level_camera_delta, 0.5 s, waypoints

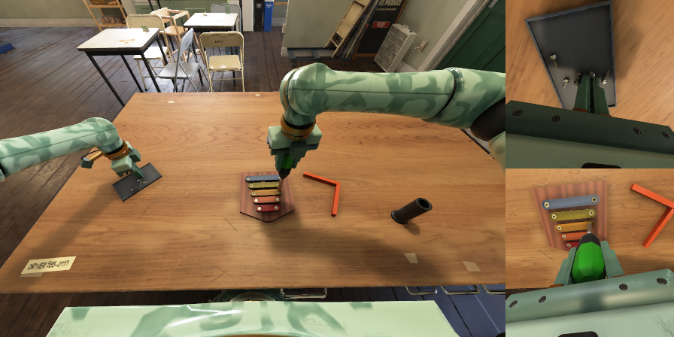R 91 362 287, -1 100 1, 98 1 18, 34. L -430 525 366, 0 100 0, -40 0 92, 3. Base. Camera 540, 0 80 60, 100 0 0

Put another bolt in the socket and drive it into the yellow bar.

R500503500500500500466 L500482499500500500498
